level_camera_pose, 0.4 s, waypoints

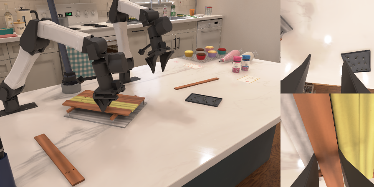R -154 399 867, 19 98 10, 37 -17 92, 34. L 75 321 1099, 20 91 -36, 87 0 49, 51. Camera 1209, -1 37 93, 100 3 0
R462600467519598510537483592034 L519580525520591464587500549051

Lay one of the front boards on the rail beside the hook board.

R462599467520598510536483592044
